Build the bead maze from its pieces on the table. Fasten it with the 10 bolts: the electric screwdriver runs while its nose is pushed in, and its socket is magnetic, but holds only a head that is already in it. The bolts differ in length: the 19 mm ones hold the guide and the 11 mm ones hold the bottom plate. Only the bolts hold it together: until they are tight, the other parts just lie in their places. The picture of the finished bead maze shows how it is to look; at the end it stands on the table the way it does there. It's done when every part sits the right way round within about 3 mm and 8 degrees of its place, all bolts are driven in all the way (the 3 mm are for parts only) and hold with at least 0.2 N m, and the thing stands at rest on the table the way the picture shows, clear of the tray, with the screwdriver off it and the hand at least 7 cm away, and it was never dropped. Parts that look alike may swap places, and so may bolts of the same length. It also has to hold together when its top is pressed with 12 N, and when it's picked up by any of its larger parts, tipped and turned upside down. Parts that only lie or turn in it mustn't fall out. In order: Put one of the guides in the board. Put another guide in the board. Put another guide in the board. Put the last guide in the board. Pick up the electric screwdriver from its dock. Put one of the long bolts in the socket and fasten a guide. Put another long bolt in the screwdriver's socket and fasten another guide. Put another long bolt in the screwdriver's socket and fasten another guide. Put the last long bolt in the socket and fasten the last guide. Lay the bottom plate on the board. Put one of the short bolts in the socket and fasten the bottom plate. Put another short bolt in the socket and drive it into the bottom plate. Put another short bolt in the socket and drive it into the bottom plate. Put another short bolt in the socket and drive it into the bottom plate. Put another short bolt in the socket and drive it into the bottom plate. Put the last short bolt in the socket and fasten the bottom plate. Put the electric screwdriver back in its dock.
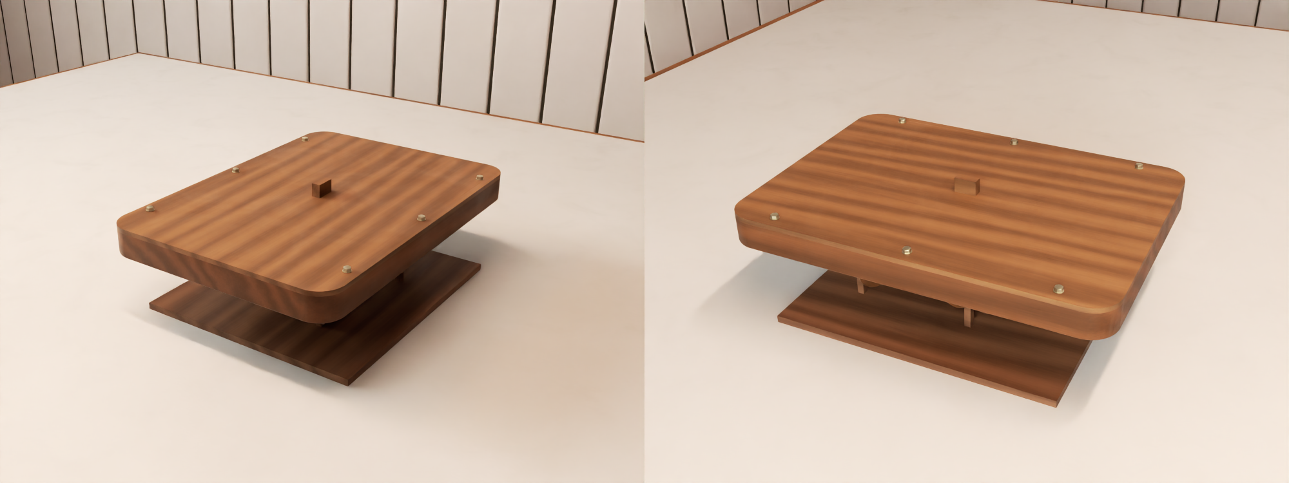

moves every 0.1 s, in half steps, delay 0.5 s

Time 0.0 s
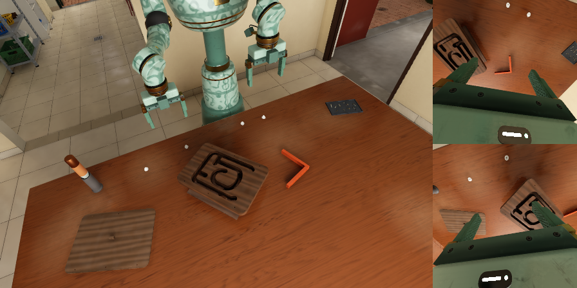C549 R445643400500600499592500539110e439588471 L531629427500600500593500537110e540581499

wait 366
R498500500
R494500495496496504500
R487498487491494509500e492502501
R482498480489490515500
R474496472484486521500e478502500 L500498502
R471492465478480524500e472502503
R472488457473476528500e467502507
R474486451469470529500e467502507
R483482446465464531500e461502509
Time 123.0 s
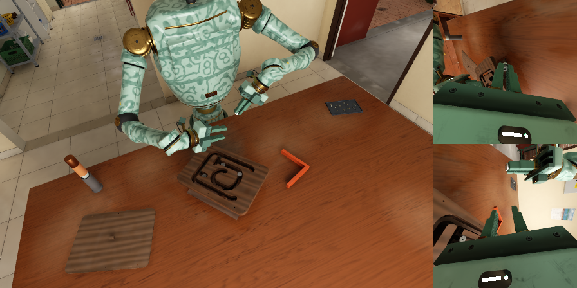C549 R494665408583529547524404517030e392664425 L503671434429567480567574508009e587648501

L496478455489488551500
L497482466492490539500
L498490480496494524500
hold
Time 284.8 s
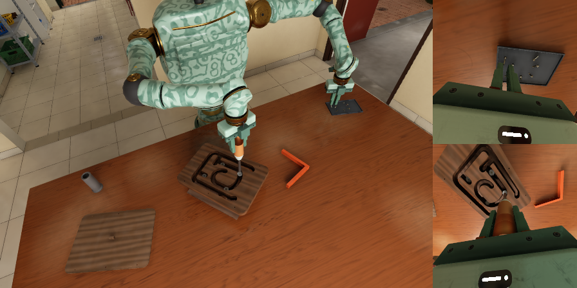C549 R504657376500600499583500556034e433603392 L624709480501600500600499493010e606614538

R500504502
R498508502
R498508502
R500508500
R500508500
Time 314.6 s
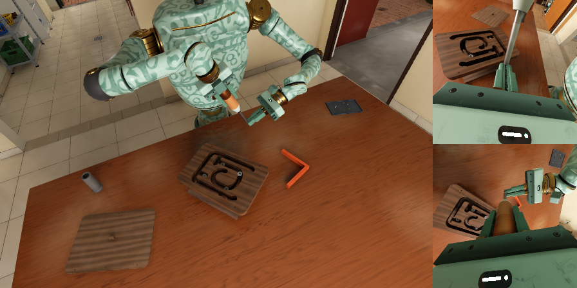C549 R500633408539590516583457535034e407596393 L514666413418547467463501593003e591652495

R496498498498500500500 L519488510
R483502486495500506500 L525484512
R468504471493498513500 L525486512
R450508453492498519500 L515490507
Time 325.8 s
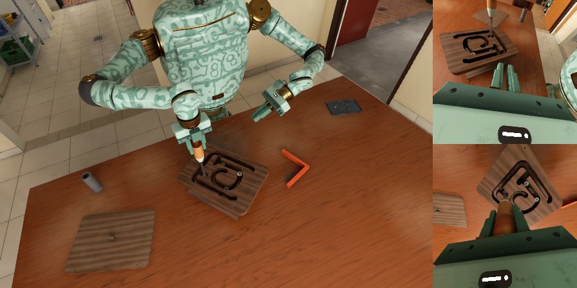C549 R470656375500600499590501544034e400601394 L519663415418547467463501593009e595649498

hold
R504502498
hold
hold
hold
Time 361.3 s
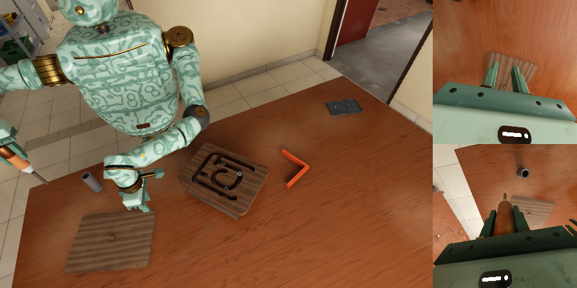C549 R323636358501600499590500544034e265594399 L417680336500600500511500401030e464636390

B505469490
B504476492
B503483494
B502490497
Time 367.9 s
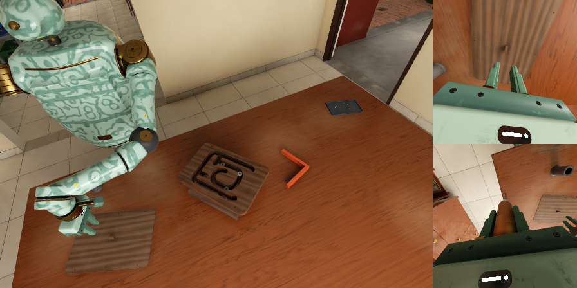C549 R285636352500600499593500537034e230594397 L379692323500600500504500400024e427642377

L506528503
L502520502
L500514500
L500512500
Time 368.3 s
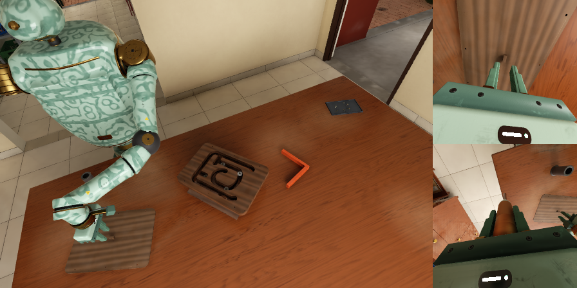C549 R285636352500600499593500537034e230594397 L382706323500600500504500400024e427647380

L500512502
L500512502
L500508502
hold
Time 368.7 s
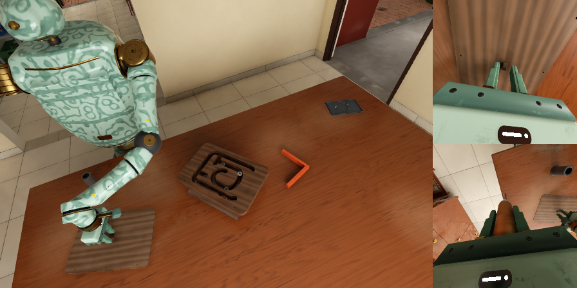C549 R285636352500600499593500537034e230594397 L383711323500600500504500400024e426649381

hold
L500498502500500500476
hold
L500500500
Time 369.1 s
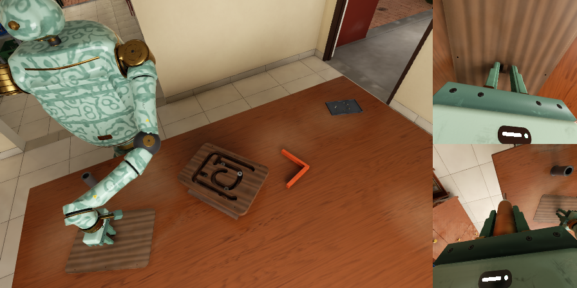C549 R285636352500600499593500537034e230594397 L383714323500600500505500400024e425650381

hold
hold
hold
hold
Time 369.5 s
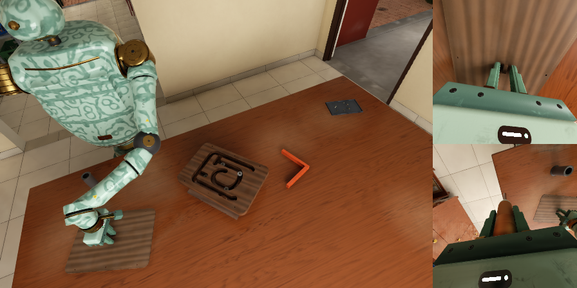C549 R285636352500600499593500537034e230594397 L383714323500600500505500400008e425650381

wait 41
L500494500
L502482500
L502468500
L500460502
L498448502
L498432500
L498414500
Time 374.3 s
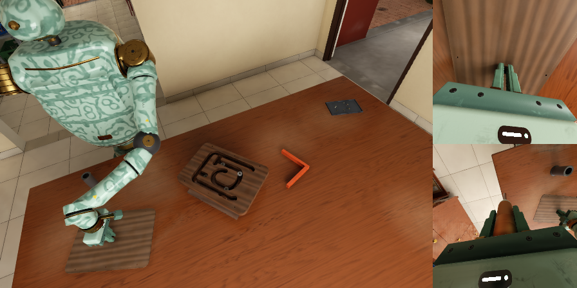C549 R285636352500600499593500537034e230594397 L383713323500600500505500400008e426650381

L500400502
L517404512502506500500
L544424524502518500500
L567452538502530500500
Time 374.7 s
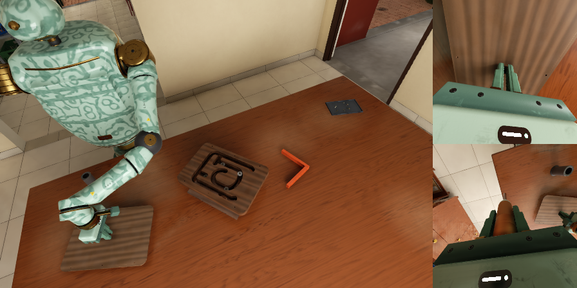C549 R285636352500600499593500537034e230594397 L383706323500600500504499400008e428648380

L584474550502538500500
R510496499 L591488556502540500500
R523496492500496500500 L597492557502540500500
R538494483500494500500 L599496557502540500500e587508558
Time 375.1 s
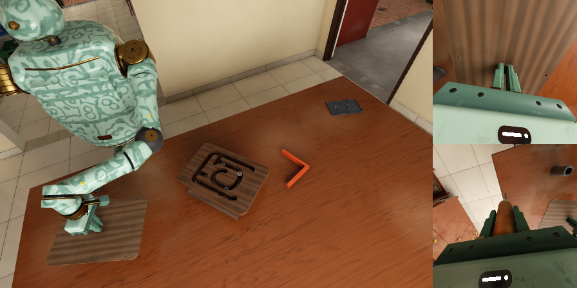C549 R285636352501600499593500537034e230594397 L385685325500600499501499400008e436640377

R542494478500494500500 L599498557502540498500
R544496476498494500500 L597496557500540498500
R544498476498494500500 L597492555500540500500
R546498476500494500500 L596492553502538500500e566498574
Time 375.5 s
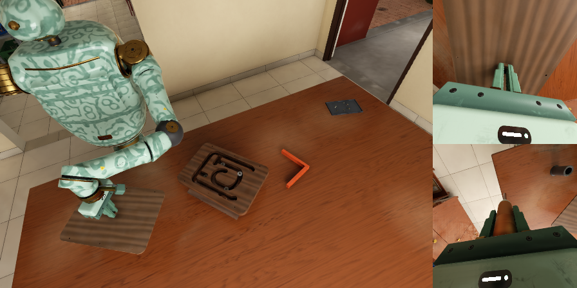C549 R286636351501600499593500538034e231594395 L401680335500600499475499403008e456640386

R548496476500494500500 L586496552502536498500
R548496476498494500500 L572498545500532498500
R544496478498494500500 L555496533500524500500
R542494478500494500500 L536496521502514500500
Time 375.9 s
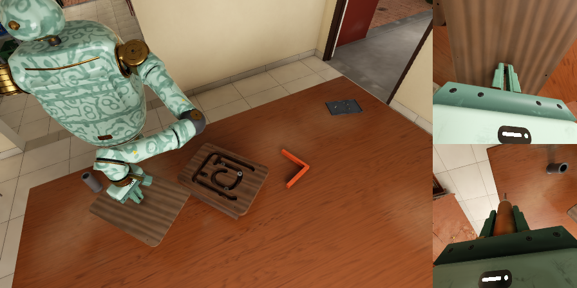C549 R295636346500600499591500542034e237591386 L422679346500600499448499415008e472641400

R544494476500492500500
R546494478498492500500
R544496478498494500500
R544498482498494500500
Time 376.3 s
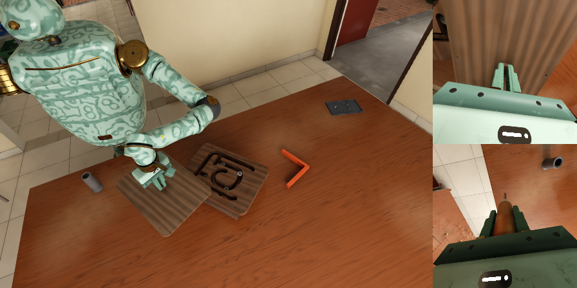C549 R304635342500600499589500545034e243589380 L437679355500600499431499428008e480640411

R541500486500494498500
R531500491
R514498495
R502496500498500500500
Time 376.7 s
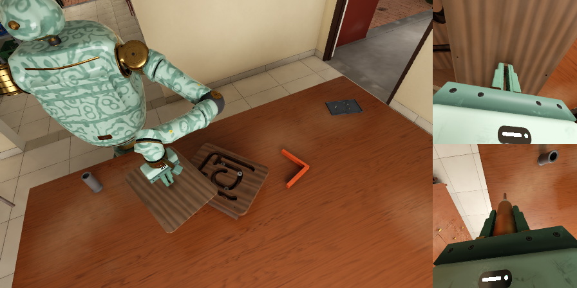C549 R313635337500600499587500550034e251587373 L441678358500600500426500432008e483639415

hold
hold
hold
hold
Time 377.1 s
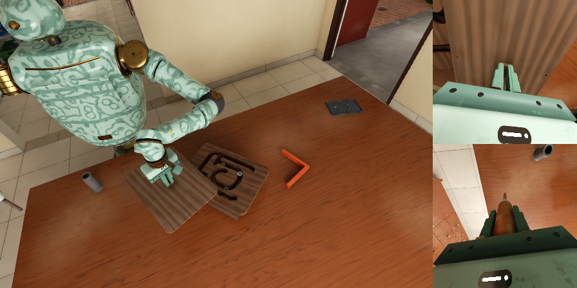C549 R322636333500600500585500553034e258587367 L441678358500600500426500432008e483639415

B500501500
B499507503
B496516508
B494527513
R508494505 B492536517
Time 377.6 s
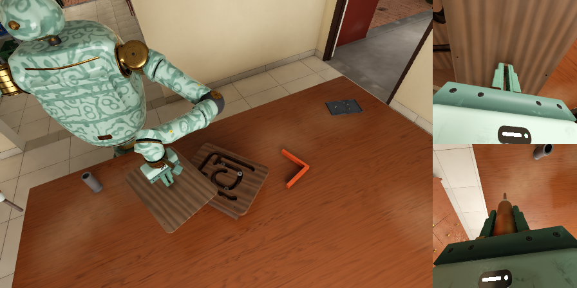C549 R322635333500600499585500553034e258587368 L441678358500600500426500432008e483639415

B490543520
L502498502 B489547522
B489548522
B490544521
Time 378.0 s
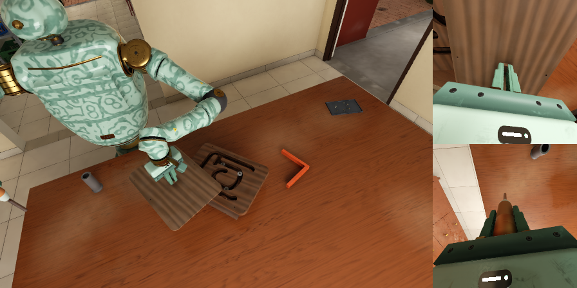C549 R329636334501600499584500555034e266587368 L449678361500600500428500431008e489639419

B491539519
B493530515
L496498500500502498500 B495521509
B498510504
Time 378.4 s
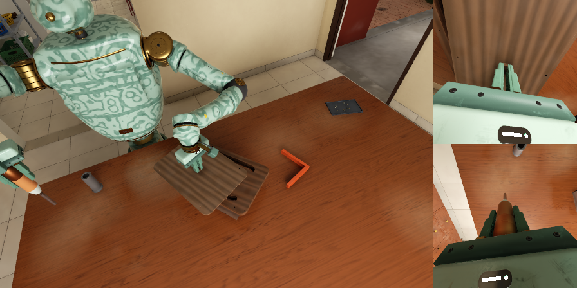C549 R356635340500600499580500560034e289587369 L473678374500600500432500427008e509639434

B499509504
L496496500 B499516509
B498528514
B497539519
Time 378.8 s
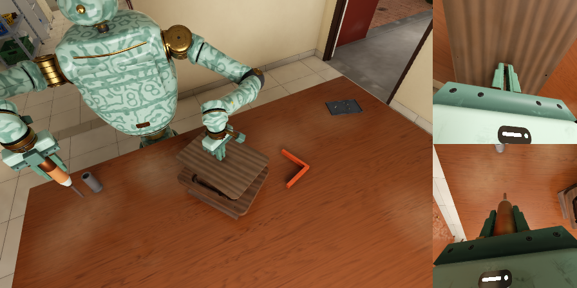C549 R374635345500600499577501563034e306587371 L489678384500600500435500424008e523639445

B496546522
B496549524
B496549524
B496545522
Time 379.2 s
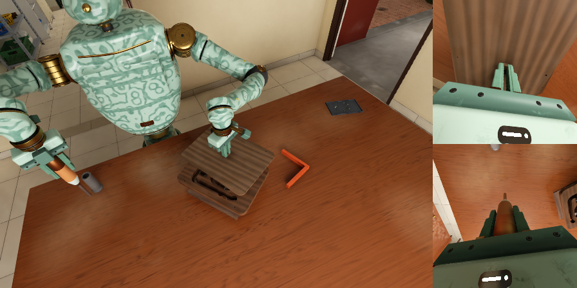C549 R382636346501600499576500565034e315587371 L496678388501600500436501423008e530639451

B497540520
B498530515
B499517508
hold
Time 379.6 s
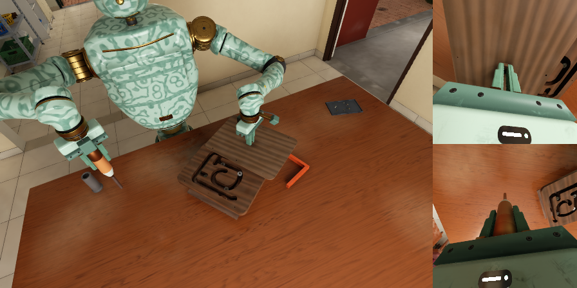C549 R410635353500600499571500570034e340587372 L521678402500600500442500419008e549639466

hold
hold
hold
hold
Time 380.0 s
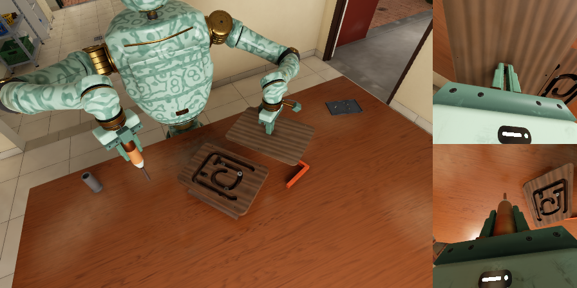C549 R428635358500600499568501573034e357587374 L537678412500600500445500416008e562639477

hold
hold
hold
hold
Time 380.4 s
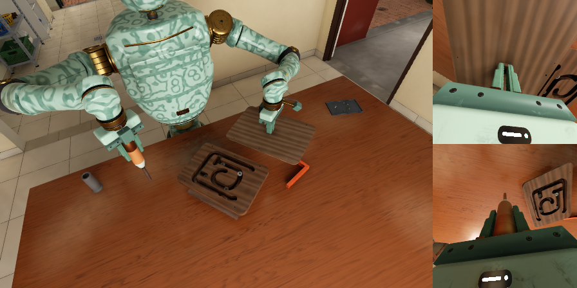C549 R427635358501600499568500573034e357587374 L536678412500600500445500416008e562639477

hold
hold
hold
hold
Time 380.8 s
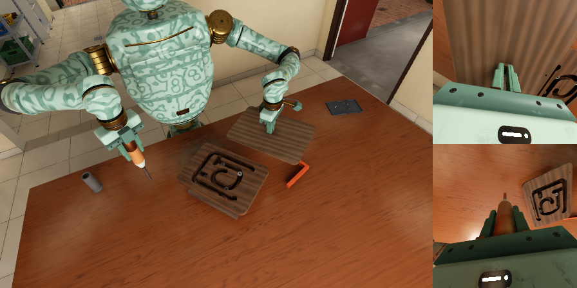C549 R427635358501600499568500573034e357587374 L536678412500600500445500416008e562639477

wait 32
L489498493
L472498481
L449498467
L434498458
L420500449
L415502444e453514417
L415504440
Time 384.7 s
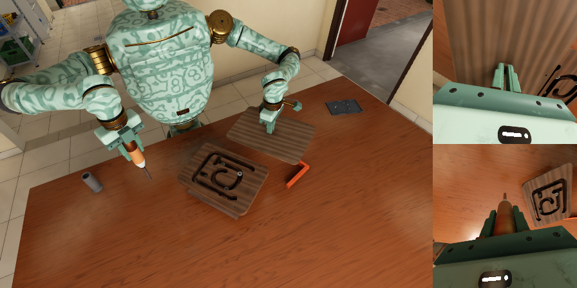C549 R427635358501600499568500573034e357587374 L536678411500600500445500416008e562639477

L417504440
L419504439498500500500
L417504436e430510427
L417504438
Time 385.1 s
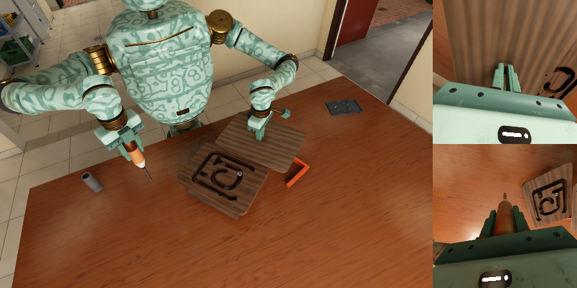C549 R427635358501600499568500573034e357587374 L521679401501600501445501416008e554641459

L417502442
L430510456
L451526469
L473534484
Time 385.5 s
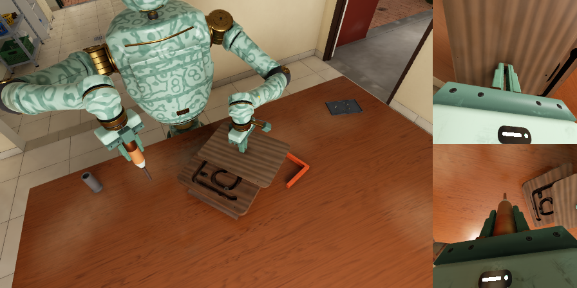C549 R427635358501600499568500573034e357587374 L504680388501600501446501416008e542643443

L493526493
L502518500
L504512500e493516507
L502508500
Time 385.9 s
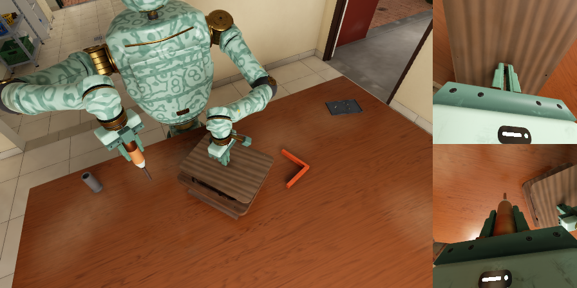C549 R427635357501600499568500573034e357587374 L488682377501600501445501416008e528644433

hold
hold
hold
L500498502
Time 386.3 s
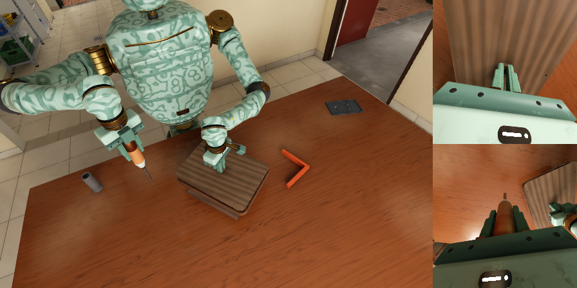C549 R427635358501600499568500573034e357587374 L487688375501600500445500416008e525648434

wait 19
L500500502500498500500
L500504502
L500506500
L500506500
L500506502
L500506502498498500500
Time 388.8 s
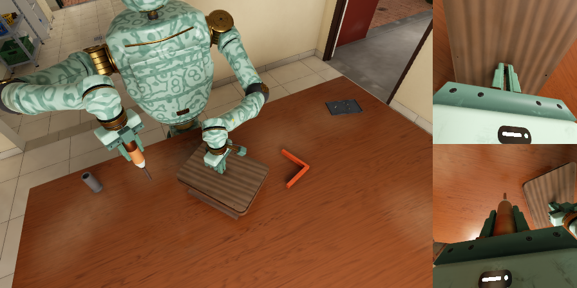C549 R427635357501600499568500573034e357587374 L487689375501600500446500416008e525648434

L500504500
L500502500
hold
L500500502500500500500
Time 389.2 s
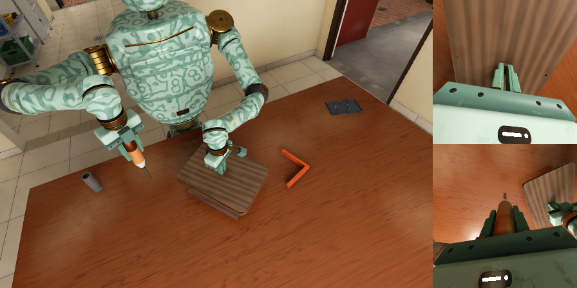C549 R427635357501600499568500573034e357587374 L487690375501600500446500416008e524649435

hold
L500500502
hold
hold
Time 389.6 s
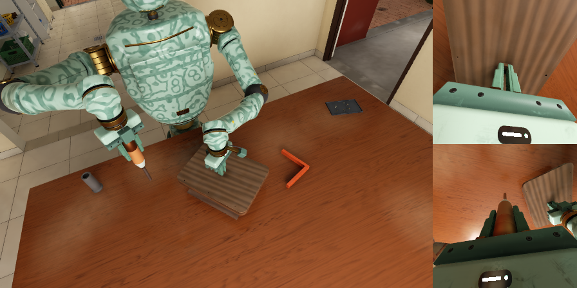C549 R427635357501600499568500573034e357587374 L487691375500600499447500415008e524650435

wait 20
L500502502500500500515
hold
hold
hold
L500492500
L500478500
L500464500
L498450500
